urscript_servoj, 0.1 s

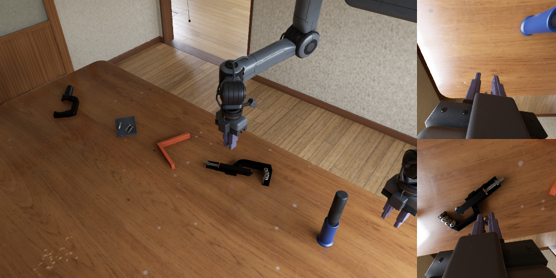R joints -14 2 20 99 -60 -83 45, 307 -312 858, 0 0 -100, -6 -100 0, 13. L joints 35 48 -84 106 -60 -43 121, 273 216 866, 0 1 -100, -24 -97 0, 27. Torso joints 778. Base. Camera 1034 200 1664, -57 -48 -66, -64 77 0
servoj([-0.2503, 0.0344, 0.3404, 1.7308, -1.0483, -1.4424, 0.7833]) # right
rq_move(220) # right
servoj([0.6143, 0.8334, -1.4687, 1.8529, -1.0531, -0.7505, 2.1065]) # left
rq_move(183) # left
set_torso([0.778])
set_base([0.000, 0.000, 0.0000])

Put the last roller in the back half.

servoj([-0.2666, 0.0535, 0.1790, 1.7531, -0.9500, -1.4496, 0.8481]) # right
rq_move(255) # right
servoj([0.6141, 0.8337, -1.4686, 1.8534, -1.0523, -0.7505, 2.1059]) # left
